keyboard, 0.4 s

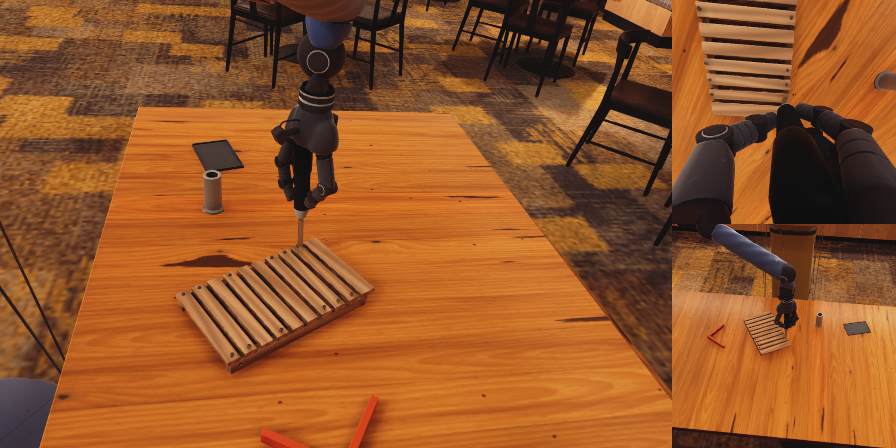R -4 548 843, -3 100 -1, -63 -2 77, 16, tips 0 -18 174, 15 23 178, -15 17 177. Base. Camera 708, 6 58 81, 100 -10 0

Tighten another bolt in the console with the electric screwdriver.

> f10 x15
